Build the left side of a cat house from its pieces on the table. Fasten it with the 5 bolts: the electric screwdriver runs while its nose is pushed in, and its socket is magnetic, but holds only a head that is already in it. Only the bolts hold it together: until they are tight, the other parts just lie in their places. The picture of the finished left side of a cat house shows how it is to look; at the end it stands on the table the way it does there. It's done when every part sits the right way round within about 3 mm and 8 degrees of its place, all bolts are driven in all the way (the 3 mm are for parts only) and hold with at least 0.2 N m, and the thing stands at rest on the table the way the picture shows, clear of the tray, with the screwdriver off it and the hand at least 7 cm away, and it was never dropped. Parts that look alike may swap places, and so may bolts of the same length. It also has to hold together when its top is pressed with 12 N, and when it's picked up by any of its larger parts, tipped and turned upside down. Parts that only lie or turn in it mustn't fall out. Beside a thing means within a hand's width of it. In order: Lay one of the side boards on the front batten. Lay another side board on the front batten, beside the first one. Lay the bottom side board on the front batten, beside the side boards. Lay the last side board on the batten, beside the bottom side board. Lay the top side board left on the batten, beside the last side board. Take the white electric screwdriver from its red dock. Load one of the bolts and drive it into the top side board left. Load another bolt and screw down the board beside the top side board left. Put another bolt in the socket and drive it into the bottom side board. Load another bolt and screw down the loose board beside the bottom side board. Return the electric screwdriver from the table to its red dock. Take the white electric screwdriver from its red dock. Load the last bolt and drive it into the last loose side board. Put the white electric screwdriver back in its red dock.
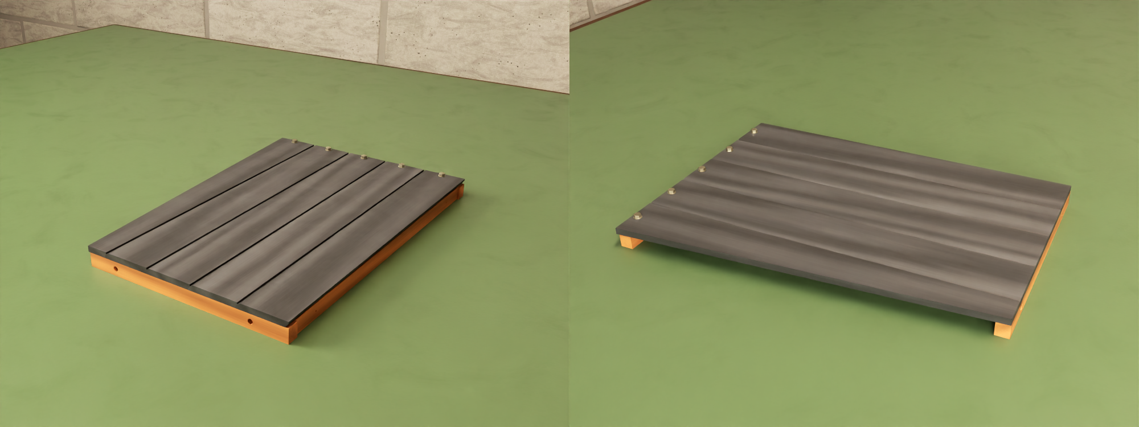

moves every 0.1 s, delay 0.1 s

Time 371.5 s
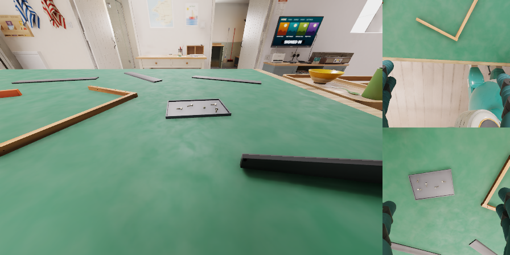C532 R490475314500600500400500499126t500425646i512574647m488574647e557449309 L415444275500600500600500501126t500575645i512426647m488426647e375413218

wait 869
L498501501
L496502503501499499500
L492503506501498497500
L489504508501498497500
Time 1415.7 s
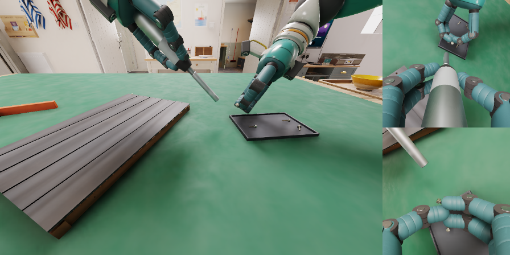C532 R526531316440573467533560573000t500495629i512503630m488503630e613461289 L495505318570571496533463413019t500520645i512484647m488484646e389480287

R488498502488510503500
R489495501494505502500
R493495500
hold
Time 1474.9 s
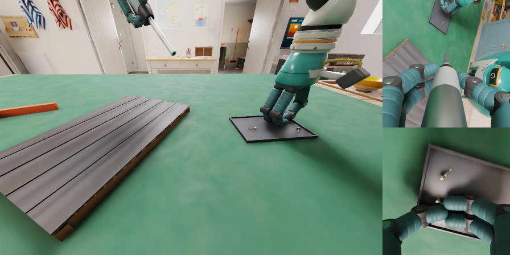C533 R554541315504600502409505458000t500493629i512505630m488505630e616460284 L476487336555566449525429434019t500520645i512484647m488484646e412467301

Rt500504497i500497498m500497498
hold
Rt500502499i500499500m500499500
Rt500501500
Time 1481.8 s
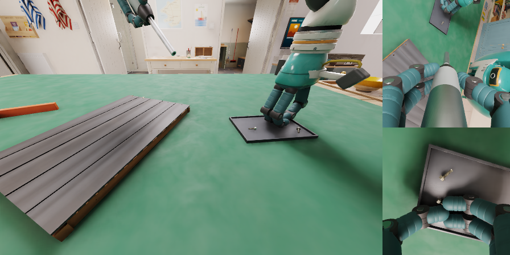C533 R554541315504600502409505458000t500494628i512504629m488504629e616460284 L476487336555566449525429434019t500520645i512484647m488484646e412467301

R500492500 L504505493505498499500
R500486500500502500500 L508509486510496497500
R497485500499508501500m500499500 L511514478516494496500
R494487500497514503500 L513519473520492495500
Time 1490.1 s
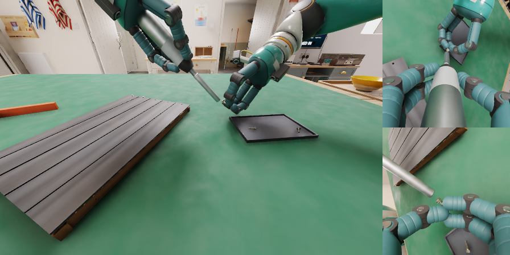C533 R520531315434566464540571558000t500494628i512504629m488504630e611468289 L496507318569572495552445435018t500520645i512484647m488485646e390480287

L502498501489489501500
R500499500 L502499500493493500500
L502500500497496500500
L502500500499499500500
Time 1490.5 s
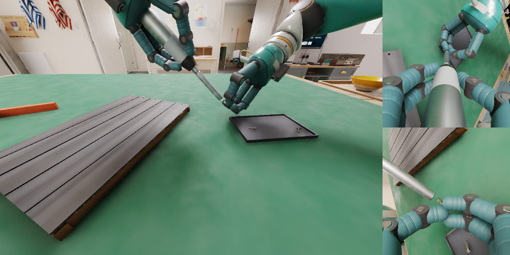C533 R520531315434566464540571558000t500494628i512504629m488504630e611467289 L497506318569572495560439448018t500520645i512484647m488485646e391479287

L501500500e500497500
L500500500500500500500
hold
hold
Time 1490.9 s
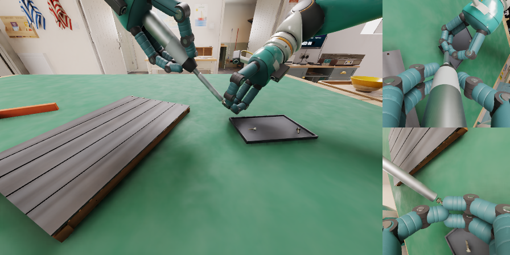C533 R520531315434566464540571558000t500494628i512504629m488504630e611468289 L497507318569572495560439448018t500520645i512484647m488485646e391479287

hold
hold
hold
hold
hold
hold
hold
hold
hold
hold
hold
hold
Lm500523489
hold
Li500523490
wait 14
L501500500
L502500500
L502501500
hold
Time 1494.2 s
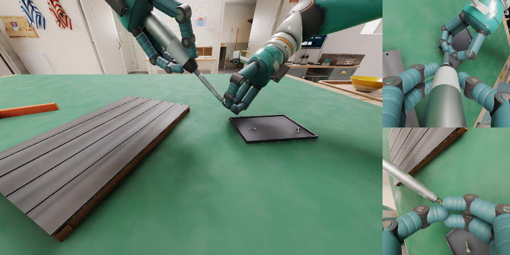C533 R520531315434566464540571558000t500494628i512504629m488504630e611468289 L498507318569572495560439448018t500520645i512484647m488485646e392479288

L500500500
hold
hold
hold
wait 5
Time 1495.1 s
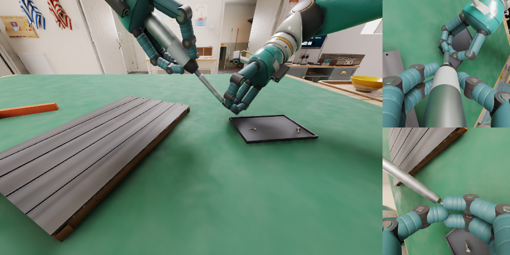C533 R520531315434566464540571558000t500494628i512504629m488504630e611468289 L498508318569572495560439448018t500520645i512484647m488485646e392479288

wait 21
L501500500
L501501500
hold
L500500499
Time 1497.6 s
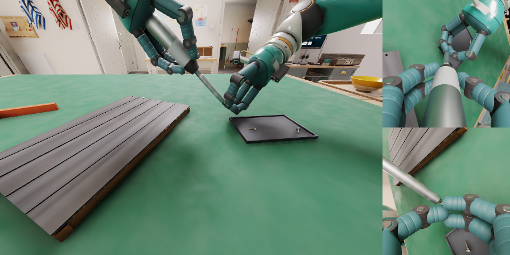C533 R520531315434566464540571558000t500494628i512504629m488504630e611468289 L498508318569572495560439448018t500520645i512484647m488485646e392480288

hold
hold
hold
hold
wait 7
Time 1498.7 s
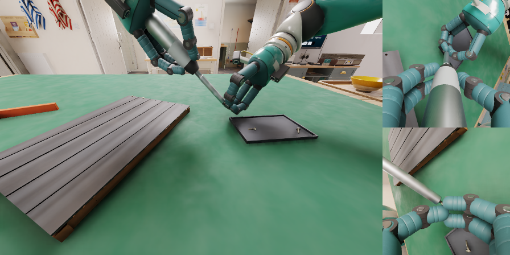C533 R520531315434566464540571558000t500494628i512505629m488504630e611468289 L498508318569572495560439448018t500520645i512484647m488485646e392480288

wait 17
Rt500500499i500500499m500500499
Rt500496501i500504501m500504501
Rt500492501i500508501m500508501
Ri500508501m500508501
hold
hold
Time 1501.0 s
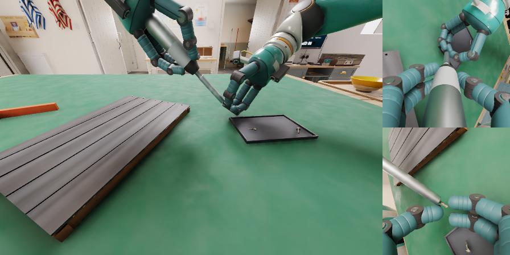C533 R520531315434566464540571558009t500487629i512513630m488512631e611468289 L498508318569572495560439448018t500520645i512484647m488485646e392480288

Rt500499500
hold
hold
hold
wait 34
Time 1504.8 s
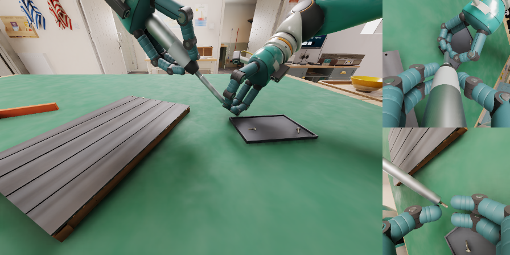C533 R520531315434566464540571558010t500486629i512513630m488513631e611468289 L498508318569572495560439448018t500520645i512484647m488485646e392480288

hold
hold
hold
hold
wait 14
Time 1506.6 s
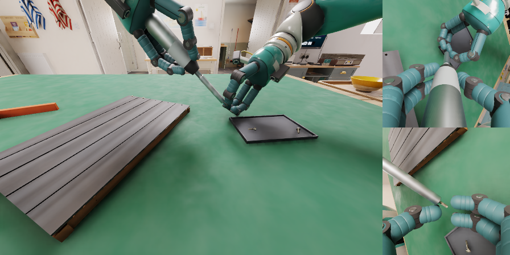C533 R520531315434566464540571558010t500486629i512513630m488513631e611468289 L498508318569572495560439448018t500520645i512484647m488485646e392480288

hold
hold
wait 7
R501502499501499500500 L498498500
R506506499502498500500 L493493501
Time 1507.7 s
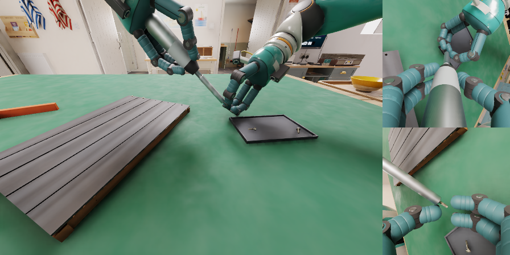C533 R521531315434566464539571558010t500486629i512513630m488513631e611468289 L498508318569572495560439448018t500520645i512484647m488485646e392479288

R508507499506495501500 L488489504501503503500i500522490
R507503498512489502500 L485489510504508509500
R504499498518483503500 L482490516506512515500
R503498497522479503500e501493500 L479490520508516520500
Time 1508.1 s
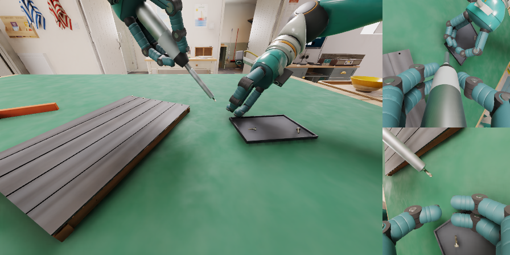C533 R524533315438570466527561575010t500486629i512513630m488513631e613468287 L491504322559580492561449439018t500520645i512484647m488485646e393474290

R503497497523477503500 L478489523509518522500
R504497497523477503500 L478488524509519523500
R504497497523476503500 L478489524509519523500
R503497497523476502500 L478491524510519523500
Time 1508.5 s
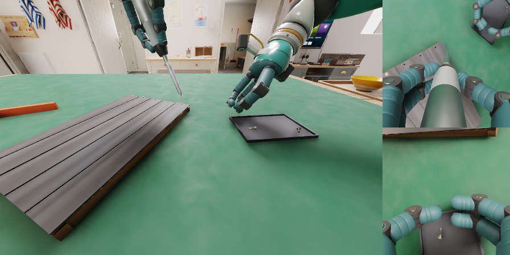C533 R525532313445579471495531595010t500486629i512513630m488513631e614465286 L481499332528596492553478418018t500520645i512484647m488485646e404462298

R503497497522475502500 L479494522509517522500
R503497497521474501500e501493499 L482500517508514518500
R503498497520474500500 L487507512506510513500
R502497497519473500500 L493512506503505507500
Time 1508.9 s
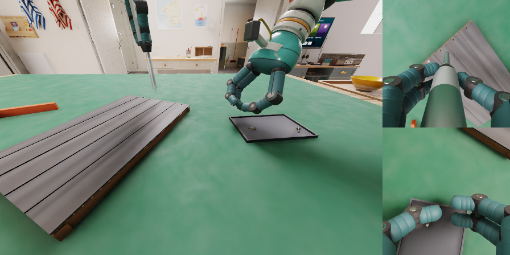C533 R527531312454586479457500590010t500486629i512513630m488513631e615463286 L472499340501600500537500407018t500520645i512484647m488485646e411457301

R503497497518472500500 L499511502501502502500
R504498497518472499500 L500506500
R503498497518472498500e499493500
R503497496517472498500
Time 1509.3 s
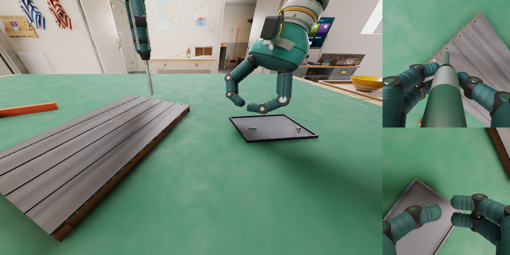C533 R528530311463592486424479562010t500486629i512513630m488513631e615461285 L472503341499600501535501406018t500520645i512484647m488485646e411458300

R502497497515471497500
R503499497514471496500
R502497497514470496500
R503497496513470496500e497493503
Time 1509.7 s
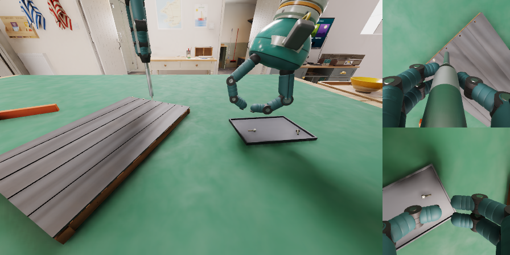C533 R530530310473596493405474517010t500486629i512513630m488513631e614461286 L472504340499600501535501406018t500520645i512484647m488485646e411459300

R504497496513470495500
R504498497513470494500
R503502497512472495500
R501513497509478496500
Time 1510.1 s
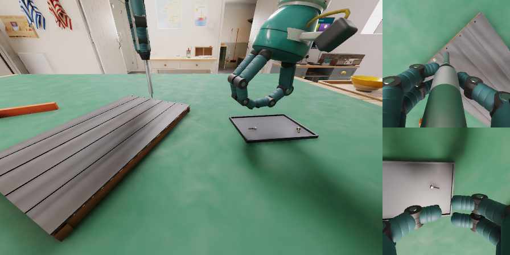C533 R531529309482598501406483470010t500486629i512513630m488513631e613458287 L472502341499600501535501406018t500520645i512484647m488485646e411458301

R501520498506485497500
R500520499
R500514500501498500500
R500506501
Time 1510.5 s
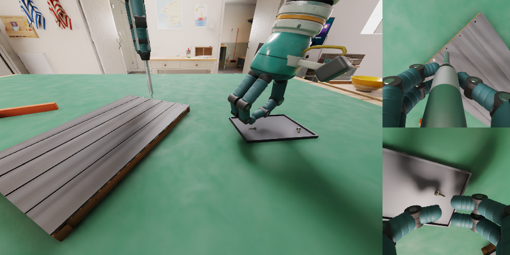C533 R532536309484599504411487456010t500486629i512513630m488513631e612462288 L472503341499600501535501406018t500520645i512484647m488485646e411458301

hold
hold
hold
hold
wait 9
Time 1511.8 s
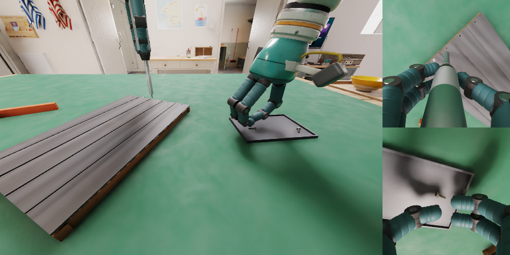C533 R532537309484599505411487456010t500486629i512513630m488513631e612462288 L472503341499600501535501406018t500520645i512484647m488485646e411458301

hold
hold
hold
hold
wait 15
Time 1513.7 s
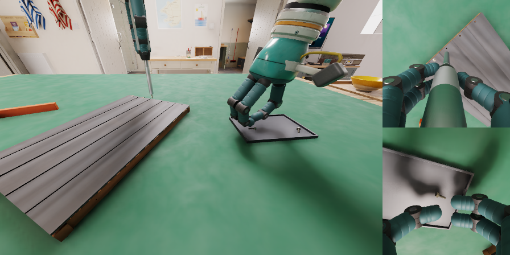C533 R532537309484599505411487456010t500486629i512513630m488513631e612462288 L472503341499600501535501406018t500520645i512484647m488485646e411458301

Lm500523488
hold
hold
Lm500523489
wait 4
L502500501
L504502502
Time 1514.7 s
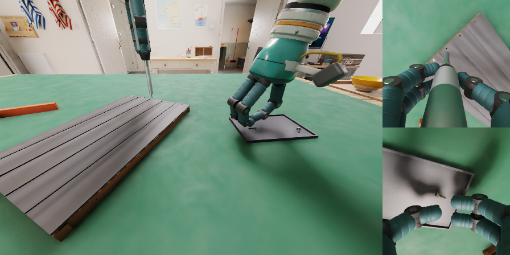C533 R532537309484599505411487456010t500486629i512513630m488513631e612462288 L472503341499600501535501406018t500520645i512484647m488485645e411458301

L504502503
L503502502
L502502501
L501502501
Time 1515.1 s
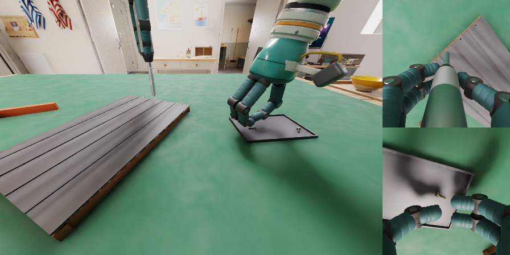C533 R532537309484599505411487456010t500486629i512513630m488513631e612462288 L474504341499600501535501406018t500520645i512484647m488485645e412459301

hold
L501501500
hold
hold
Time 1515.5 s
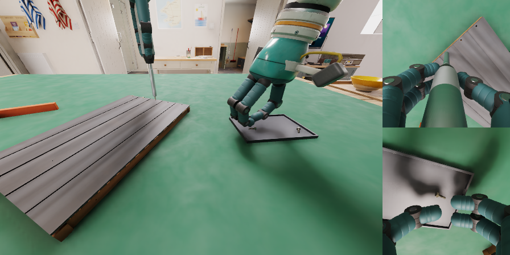C533 R532537309484599505411487456010t500486629i512513630m488513631e612462288 L474505342499600501535501406018t500520645i512484647m488485645e413459301

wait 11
L500499500
L500497500
L499497499
hold
L499500500
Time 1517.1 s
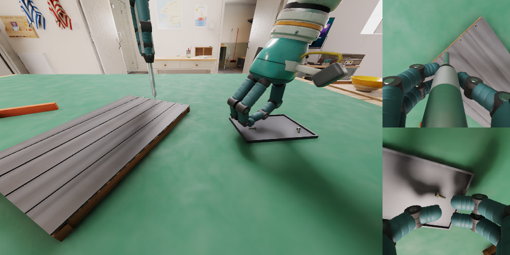C533 R532537309484599504411487456010t500486629i512513630m488513631e612462288 L474504341499600501535501406018t500520645i512484647m488485645e412459301

L500501500
L500501500
L500501500
L500501500
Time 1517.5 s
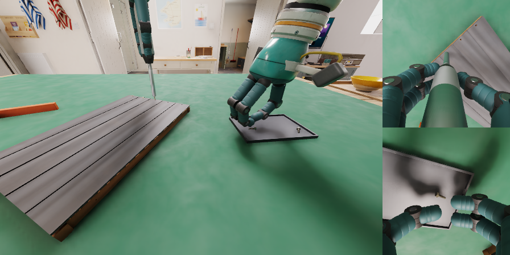C533 R532537309484599505411487456010t500486629i512513630m488513631e612462288 L474505342499600501535501406018t500520645i512484647m488485645e412459301

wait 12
L500500500
L500498500
L500497500
L500498501
hold
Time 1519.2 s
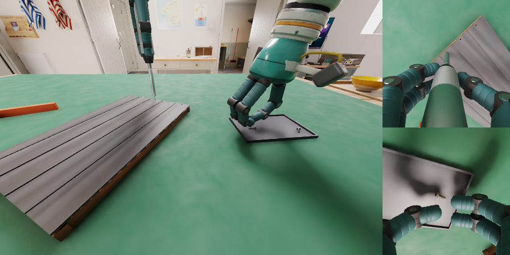C533 R532537309484599504411487456010t500486629i512513630m488513631e612462288 L474504342499600501535501406018t500520645i512484647m488485645e412459301

L500500500
L500501500
L500501501
hold
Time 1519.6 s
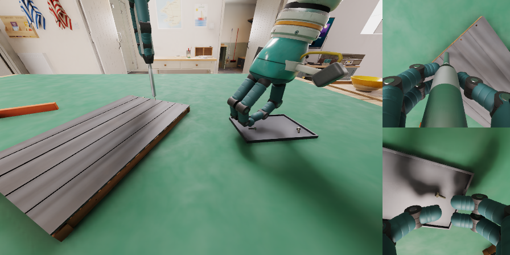C533 R532537309484599505411487456010t500486629i512513630m488513631e612462288 L474505342499600501535501406018t500520645i512484647m488485645e412459301

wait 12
L500499500
L500497500
L500497499
hold
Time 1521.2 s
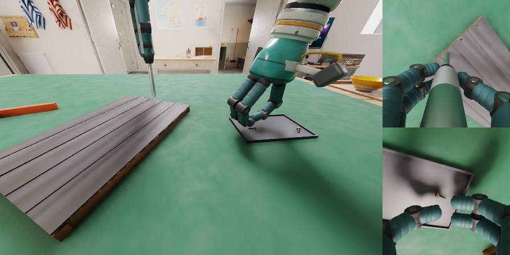C533 R532537309484599504411487456010t500486629i512513630m488513631e612462288 L474504342499600501535501406018t500520645i512484647m488485645e412459301

L500500499
hold
L500501500
L500502500
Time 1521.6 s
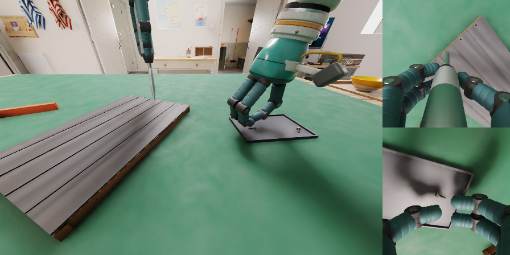C533 R532537309484599505411487456010t500486629i512513630m488513631e612462288 L474505342499600501535501406018t500520645i512484647m488485645e412459301

hold
hold
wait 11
L500498500
L499496500
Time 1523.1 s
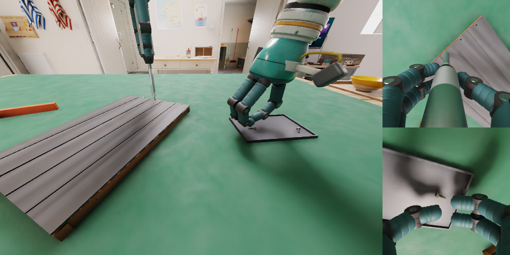C533 R532537309484599504411487456010t500486629i512513630m488513631e612462288 L474505342499600501535501406018t500520645i512484647m488485645e412459301

L497494500
L496494499500501500500
hold
hold
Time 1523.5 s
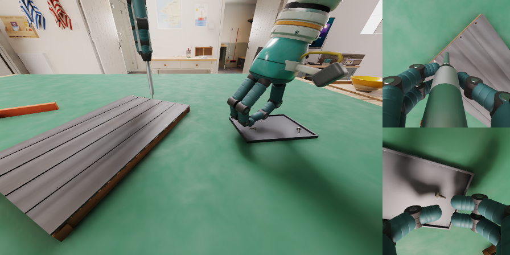C533 R532537309484599505411487456010t500486629i512513630m488513631e612462288 L472503341499600501534501406018t500520645i512484647m488485645e411459301

hold
hold
hold
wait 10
Lm500522490
